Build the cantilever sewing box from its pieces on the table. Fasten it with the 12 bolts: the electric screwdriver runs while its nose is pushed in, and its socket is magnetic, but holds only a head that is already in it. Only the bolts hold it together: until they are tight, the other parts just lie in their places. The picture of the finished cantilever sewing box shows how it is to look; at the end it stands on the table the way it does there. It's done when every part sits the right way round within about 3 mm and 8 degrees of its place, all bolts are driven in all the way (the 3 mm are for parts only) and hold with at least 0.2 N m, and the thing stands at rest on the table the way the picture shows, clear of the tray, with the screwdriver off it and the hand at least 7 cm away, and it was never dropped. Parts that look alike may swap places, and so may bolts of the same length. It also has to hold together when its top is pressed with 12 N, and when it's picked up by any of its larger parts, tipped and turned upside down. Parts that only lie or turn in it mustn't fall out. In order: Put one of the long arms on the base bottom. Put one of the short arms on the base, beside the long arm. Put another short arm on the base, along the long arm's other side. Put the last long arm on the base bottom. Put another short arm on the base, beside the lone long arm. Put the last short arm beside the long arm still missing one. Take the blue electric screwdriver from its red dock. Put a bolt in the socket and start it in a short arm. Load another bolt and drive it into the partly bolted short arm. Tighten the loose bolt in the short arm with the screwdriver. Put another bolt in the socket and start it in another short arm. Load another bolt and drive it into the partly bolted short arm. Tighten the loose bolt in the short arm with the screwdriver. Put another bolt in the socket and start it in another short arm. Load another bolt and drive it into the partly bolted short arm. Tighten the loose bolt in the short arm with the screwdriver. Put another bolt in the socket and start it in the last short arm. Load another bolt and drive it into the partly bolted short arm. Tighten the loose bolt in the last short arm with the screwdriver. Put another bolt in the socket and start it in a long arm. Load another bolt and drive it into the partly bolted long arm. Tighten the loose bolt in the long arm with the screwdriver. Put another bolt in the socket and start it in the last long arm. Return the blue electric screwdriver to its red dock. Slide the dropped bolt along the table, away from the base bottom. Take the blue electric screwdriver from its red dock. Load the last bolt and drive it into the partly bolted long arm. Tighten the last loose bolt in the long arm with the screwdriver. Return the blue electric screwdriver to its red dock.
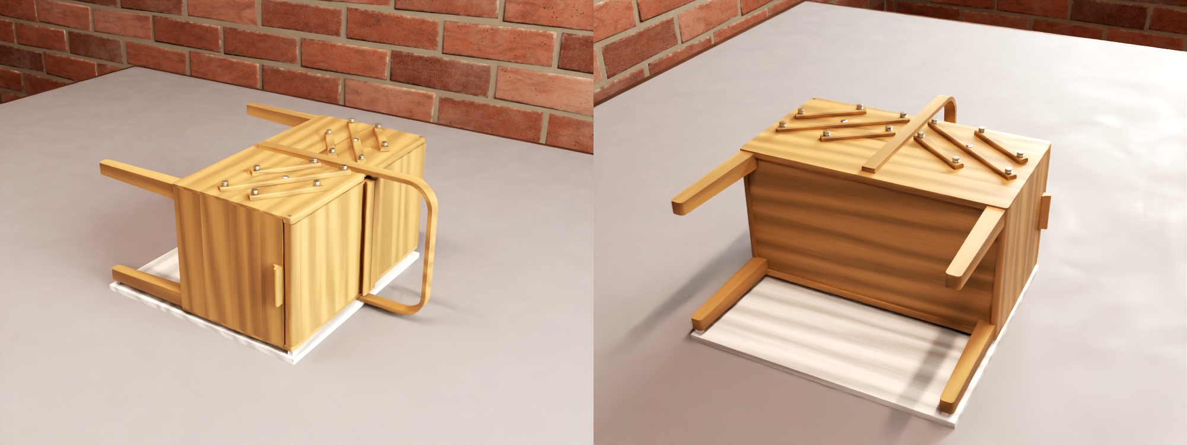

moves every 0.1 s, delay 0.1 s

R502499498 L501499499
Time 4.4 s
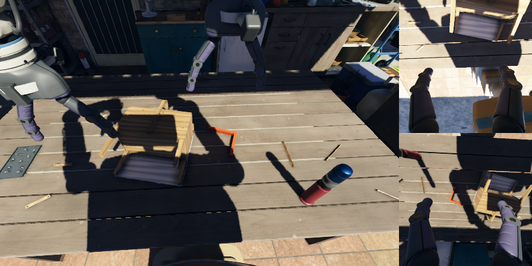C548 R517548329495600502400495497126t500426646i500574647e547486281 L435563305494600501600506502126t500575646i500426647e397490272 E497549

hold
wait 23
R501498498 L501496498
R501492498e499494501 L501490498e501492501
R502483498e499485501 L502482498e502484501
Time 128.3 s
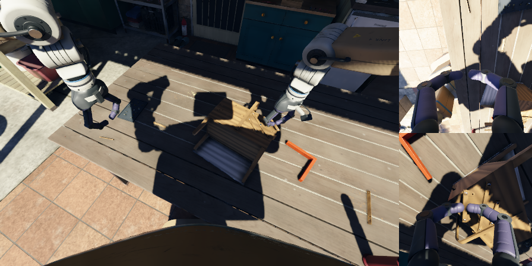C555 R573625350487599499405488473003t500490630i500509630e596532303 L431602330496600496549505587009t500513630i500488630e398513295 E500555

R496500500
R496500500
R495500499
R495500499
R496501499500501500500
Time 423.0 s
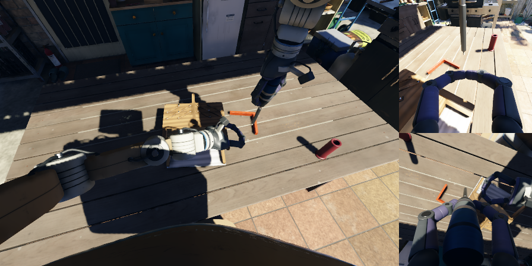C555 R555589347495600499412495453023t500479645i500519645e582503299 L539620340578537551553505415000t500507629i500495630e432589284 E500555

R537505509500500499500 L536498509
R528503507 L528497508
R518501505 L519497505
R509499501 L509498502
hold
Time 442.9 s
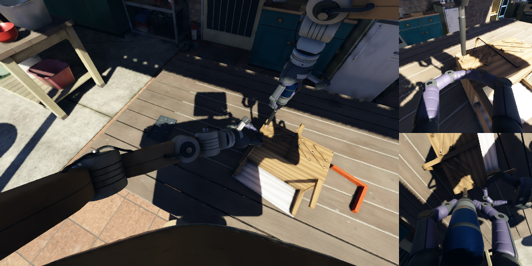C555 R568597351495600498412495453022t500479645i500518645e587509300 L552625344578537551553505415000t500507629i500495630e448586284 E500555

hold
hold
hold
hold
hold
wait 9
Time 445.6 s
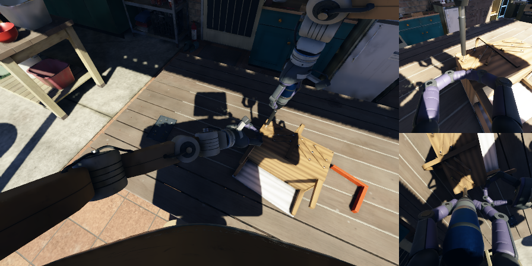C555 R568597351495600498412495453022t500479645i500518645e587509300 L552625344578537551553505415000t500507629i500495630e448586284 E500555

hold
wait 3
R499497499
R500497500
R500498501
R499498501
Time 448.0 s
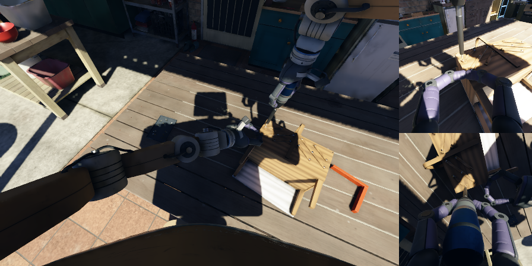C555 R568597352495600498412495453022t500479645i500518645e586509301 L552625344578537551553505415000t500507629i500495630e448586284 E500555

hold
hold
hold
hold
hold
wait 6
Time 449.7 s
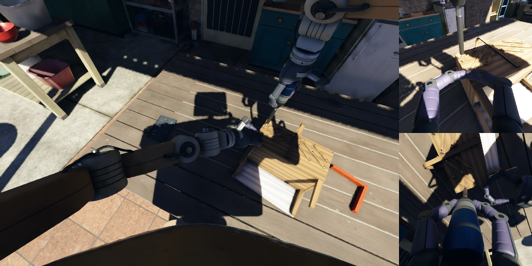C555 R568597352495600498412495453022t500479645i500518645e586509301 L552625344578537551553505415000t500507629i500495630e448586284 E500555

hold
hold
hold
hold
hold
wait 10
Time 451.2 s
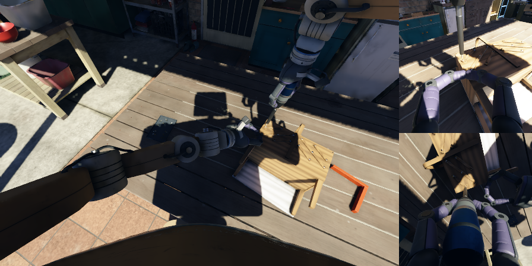C555 R568597352495600498412495453022t500479645i500518645e586509301 L552625344578537551553505415000t500507629i500495630e448586284 E500555

hold
hold
hold
hold
hold
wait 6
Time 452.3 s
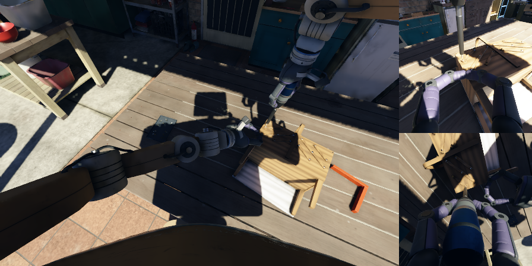C555 R568597352495600498412495453022t500479645i500518645e586509301 L552625344578537551553505415000t500507629i500495630e448586284 E500555

hold
hold
hold
hold
hold
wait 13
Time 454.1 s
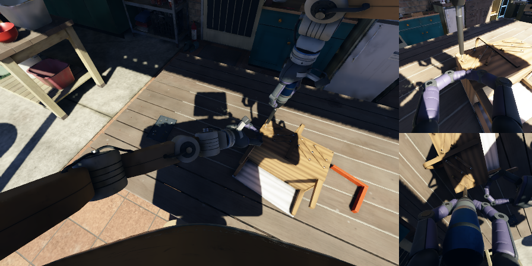C555 R568597352495600498412495453022t500479645i500518645e586509301 L552625344578537551553505415000t500507629i500495630e448586284 E500555

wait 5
R499499498
hold
R499500497
hold
R499500496
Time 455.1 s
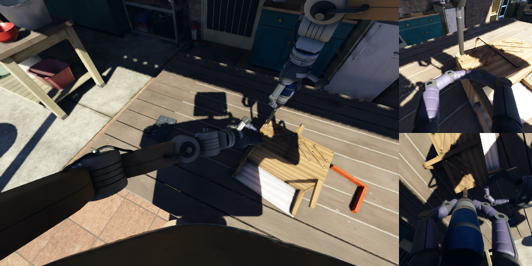C555 R568598352495600498412495453022t500479645i500518645e586510301 L552625344578537551553505415000t500507629i500495630e448586284 E500555

hold
hold
hold
hold
hold
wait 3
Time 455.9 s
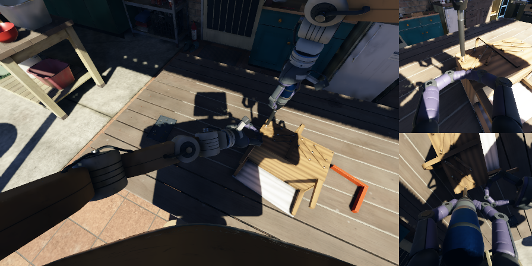C555 R568598352495600498412495453022t500479645i500518645e586510301 L552625344578537551553505415000t500507629i500495630e448586284 E500555

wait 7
R499499498
R499501498
R499502499
hold
hold
hold
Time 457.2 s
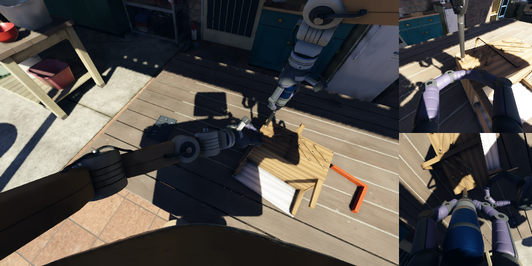C555 R568600352495600498412495453022t500479645i500518645e586511301 L552626344578537551553505415000t500507629i500495630e448586284 E500555

hold
hold
hold
hold
hold
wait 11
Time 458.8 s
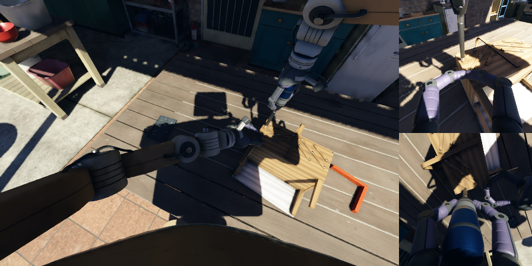C555 R568600352495600498412495453022t500479645i500518645e586511301 L552625344578537551553505415000t500507629i500495630e448586284 E500555

hold
hold
hold
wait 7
R499497497
R499497496
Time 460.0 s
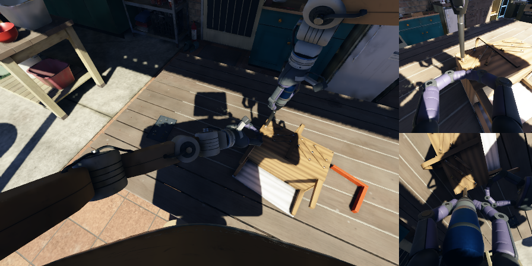C555 R568600352495600498412495453022t500479645i500518645e586511301 L552625344578537551553505415000t500507629i500495630e448586284 E500555

R499497495
R499498495
R499498495
R499498495
hold
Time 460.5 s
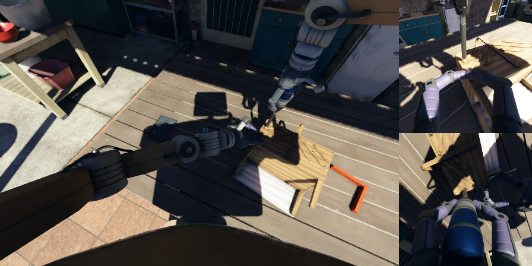C555 R568600350495600499412495453022t500479645i500518645e588510301 L552625344578537551553505415000t500507629i500495630e448586284 E500555

hold
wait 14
R499498498
R499499498
R499500499
hold
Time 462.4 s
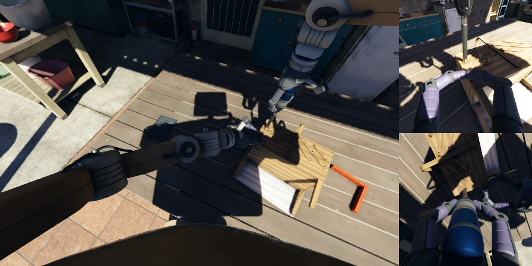C555 R568600350495600498412495453022t500479645i500518645e588510301 L552625344578537551553505415000t500507629i500495630e448586284 E500555

hold
R500497498
R500497497
R499497497
R498497498
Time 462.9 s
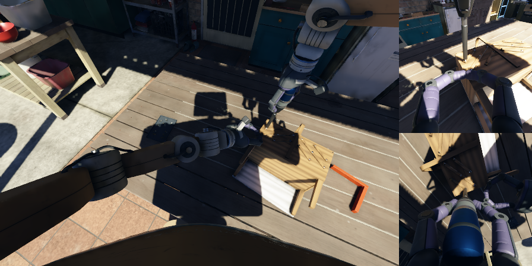C555 R568601350495600498412495453022t500479645i500518645e588511301 L552625344578537551553505415000t500507629i500495630e448586284 E500555

R497497499
hold
R499498499
hold
R500498498
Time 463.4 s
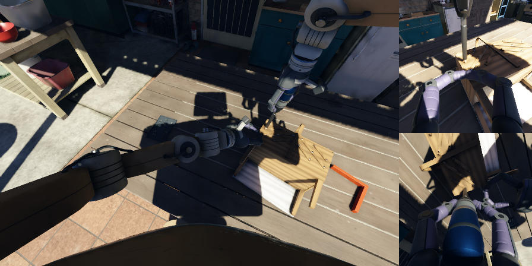C555 R568601350495600498412495453022t500479645i500518645e588511301 L552625344578537551553505415000t500507629i500495630e448586284 E500555

hold
R499499498
R499500498
R499501498
R499502498
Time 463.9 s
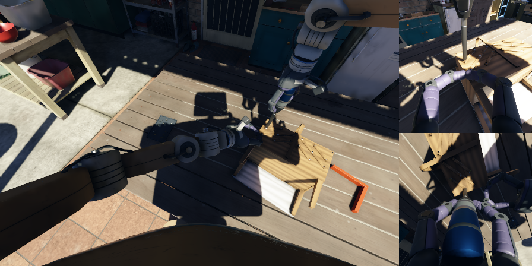C555 R568601350495600499412495453022t500479645i500518645e588511301 L552625344578537551553505415000t500507629i500495630e448586284 E500555

hold
R499502498
hold
hold
R499502498
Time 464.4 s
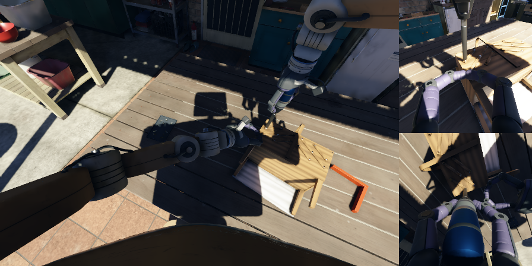C555 R568601350495600499412495453022t500479645i500518645e588511301 L552626344578537551553505415000t500507629i500495630e448586284 E500555

hold
R499502498
hold
R499503498
hold
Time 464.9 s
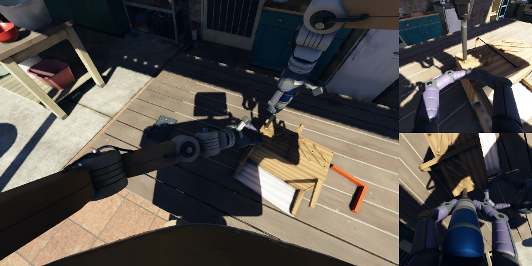C555 R568602350495600499412495453022t500479645i500518645e588511301 L552625344578537551553505415000t500507629i500495630e448586284 E500555

hold
hold
R499503498
hold
R500503498
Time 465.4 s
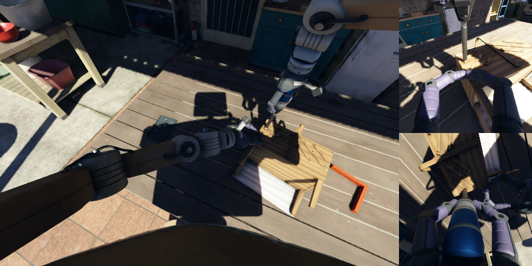C555 R568602350495600499412495453022t500479645i500518645e588512301 L552625344578537551553505415000t500507629i500495630e448586284 E500555

hold
hold
R499503498
hold
hold
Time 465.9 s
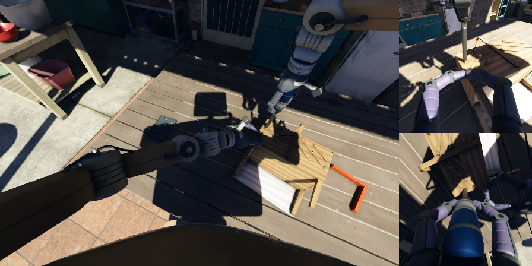C555 R568602351495600499412495453022t500479645i500518645e588512302 L552625344578537551553505415000t500507629i500495630e448586284 E500555

hold
hold
hold
hold
hold
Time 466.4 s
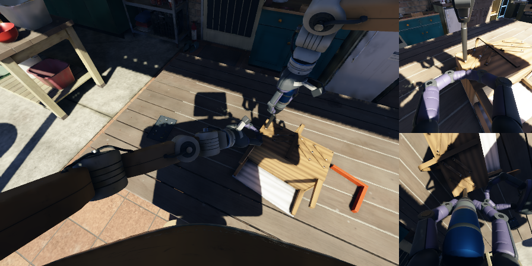C555 R568603351495600499412495453022t500479645i500518645e588512302 L552625344578537551553505415000t500507629i500495630e448586284 E500555

hold
hold
hold
hold
hold
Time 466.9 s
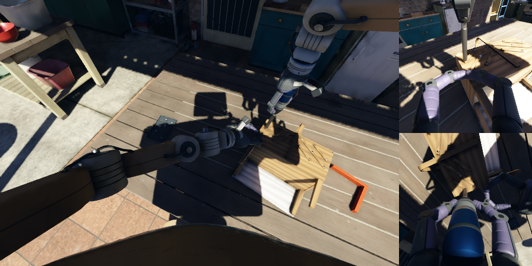C555 R568603350495600499412495453022t500479645i500518645e588512302 L552625344578537551553505415000t500507629i500495630e448586284 E500555

hold
hold
hold
hold
R499501498
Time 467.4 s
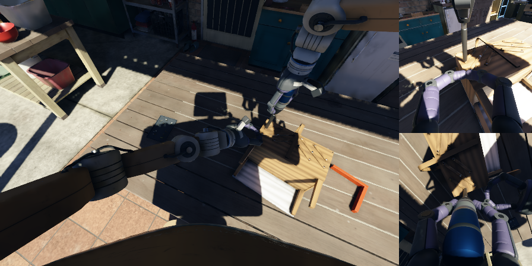C555 R568603351495600499412495452022t500479645i500518645e588512302 L552625344578537551553505415000t500507629i500495630e448586284 E500555

R499499497
R499497498
hold
R499499498
hold
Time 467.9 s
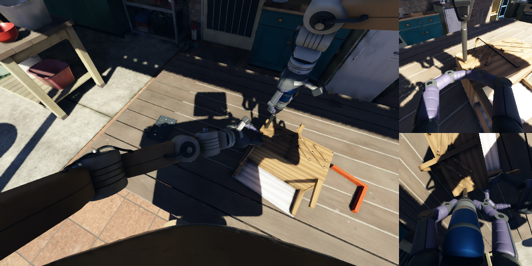C555 R568602350495600499412495453022t500479645i500518645e588512301 L552625344578537551553505415000t500507629i500495630e448586284 E500555

hold
hold
hold
hold
hold
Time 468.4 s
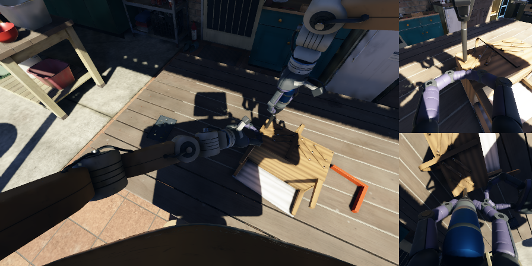C555 R568602350495600499412495453022t500479645i500518645e588512301 L552625344578537551553505415000t500507629i500495630e448586284 E500555

hold
hold
hold
hold
hold
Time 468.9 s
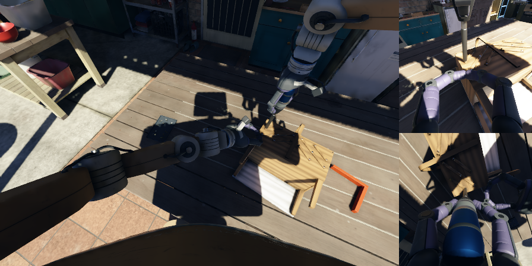C555 R568602350495600499412495453022t500479645i500518645e588512301 L552625344578537551553505415000t500507629i500495630e448586284 E500555

hold
hold
Le501495505
Le500492508
L497498499
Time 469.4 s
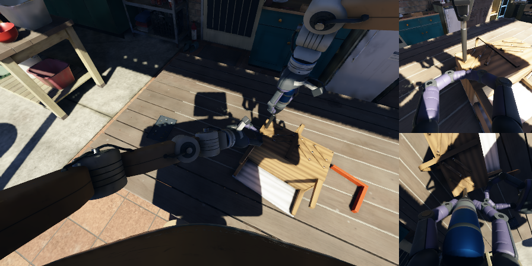C555 R568602350495600499412495453022t500479645i500518645e588512301 L552626344578537551553505415000t500507629i500495630e448586285 E500555

L491499494
L485499491500501500500
L481496494500506500500
R499498498 L483492499500511500500
R499494498 L487490504500512500500
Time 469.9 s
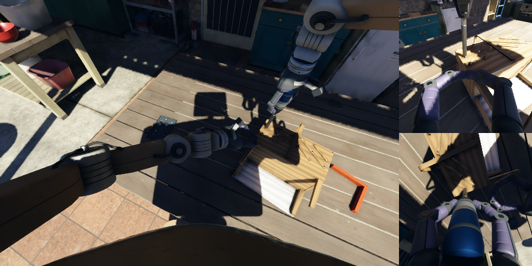C555 R568602350495600499412495453022t500479645i500518645e588512301 L547625342580537547549505413000t500507629i500495630e441586287 E500555

R500490498 L494491505500510500500
R502485498 L500494503501506500500
R506484497 L506496499501503500500
R516484498 L516497499500501500500
R525486499 L524498499e530491501
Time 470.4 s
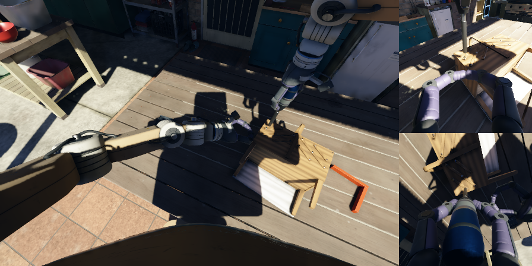C555 R570597350495600499412495452023t500479645i500518645e589509300 L547622344585537537538506408000t500507629i500495630e439581291 E500555

R530489500 L529499499
R527495498 L527499498
R516503498 L516498498
R505507499 L505497498
R499505499
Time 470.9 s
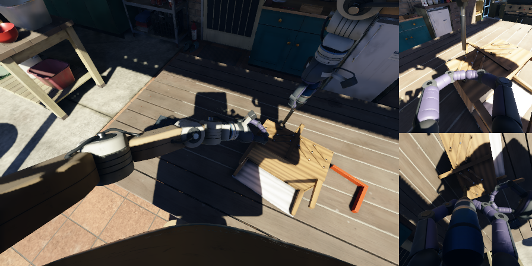C555 R582596350495600498412495453023t500479645i500518645e595508297 L559623344585537537538506407000t500507629i500495630e453578290 E500555

hold
hold
hold
hold
hold
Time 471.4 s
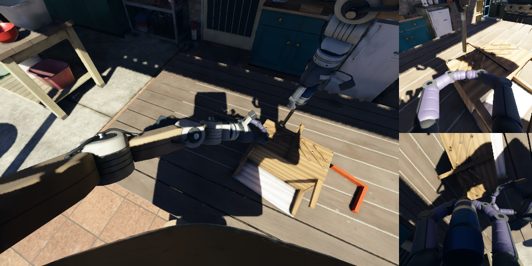C555 R582597350495600498412495453023t500479645i500518645e596509298 L559623344585537537538506408000t500507629i500495630e453578290 E500555

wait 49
Rt500521491
hold
R499498498
R499500498
R499502497
R499502497e500509504
R500502497
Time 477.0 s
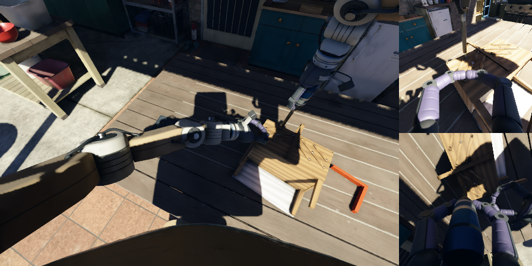C555 R582599350495600498412495453023t500479645i500518645e596511298 L559623344585537537538506408000t500507629i500495630e453578290 E500555

hold
R499499498
L499498498
hold
hold
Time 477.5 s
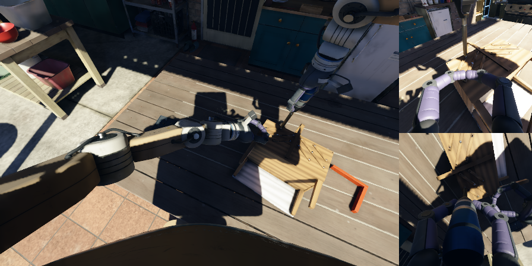C555 R582600350495600498412495453023t500479645i500518645e597512298 L559623344585537537538506408000t500507629i500495630e453578289 E500555

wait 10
R500498498
hold
hold
hold
R499498497
hold
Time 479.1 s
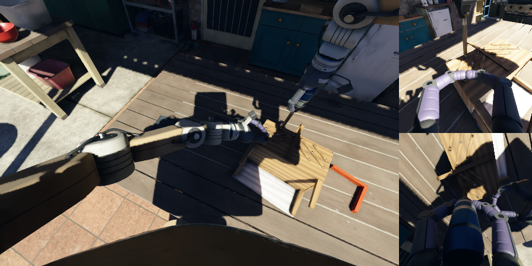C555 R582600350495600498412495453023t500479645i500518645e597512298 L559623344585537537538506408000t500507629i500495630e454578289 E500555

hold
hold
hold
hold
hold
hold
hold
hold
hold
hold
hold
hold
hold
hold
hold
R498497498
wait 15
R499499499
R499500499
R499501499
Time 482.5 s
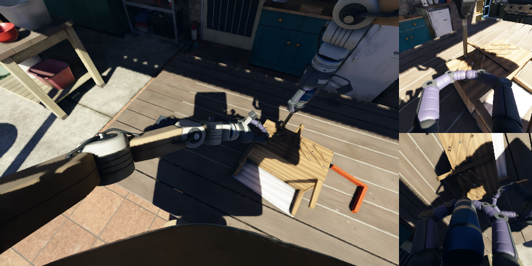C555 R582601350495600498412495453023t500479645i500518645e597512298 L559623344585537537538506408000t500507629i500495630e454578289 E500555

R499501498
R499501498
R499501498
R499502498
R499502498
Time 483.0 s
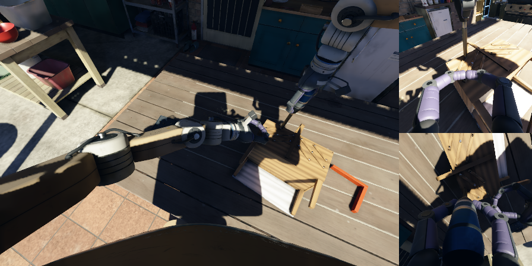C555 R582602350495600499412495453022t500479645i500518645e597513299 L559623344585537537538506408000t500507629i500495630e454578290 E500555

R499502498
R499503499
hold
R499503498
R499503498
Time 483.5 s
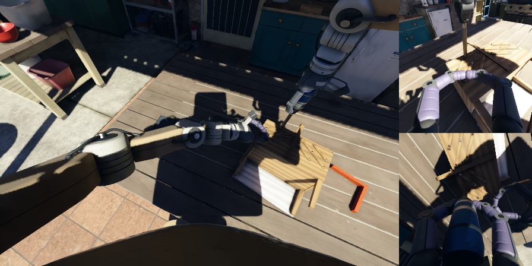C555 R582602350495600498412495453022t500479645i500518645e597513299 L559623344585537537538506408000t500507629i500495630e454578290 E500555

R499503498
R499503498
R499503498
hold
hold
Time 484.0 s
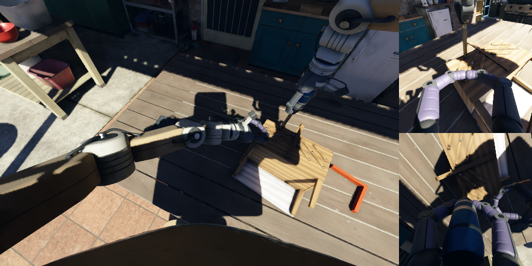C555 R582603350495600499412495453022t500479645i500518645e597514299 L559623344585537537538506408000t500507629i500495630e454578290 E500555

hold
hold
hold
hold
hold
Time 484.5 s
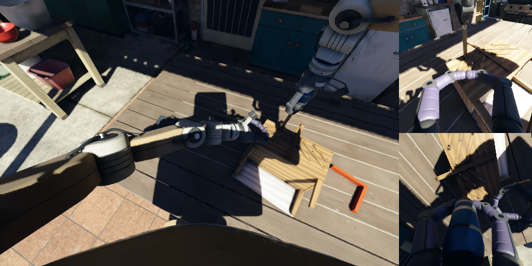C555 R582603350495600498412495453022t500479645i500518645e597514299 L559623344585537537538506408000t500507629i500495630e454578290 E500555

hold
hold
hold
hold
hold
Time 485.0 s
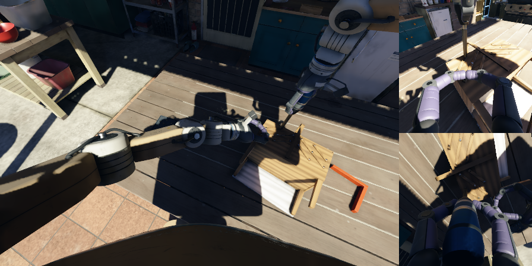C555 R582603350495600498412495453022t500479645i500518645e597514299 L559623344585537537538506408000t500507629i500495630e454578290 E500555

hold
hold
R499500498
R499498498
R500497498
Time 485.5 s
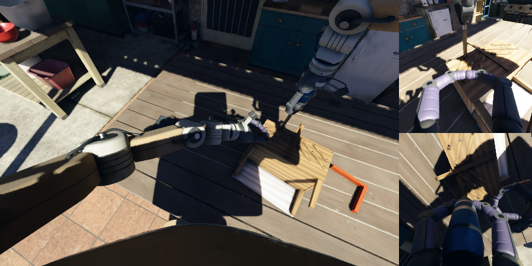C555 R582603350496600499412495452023t500479645i500518645e597513299 L559623344585537537538506408000t500507629i500495630e454578290 E500555

hold
hold
R499499498
hold
hold
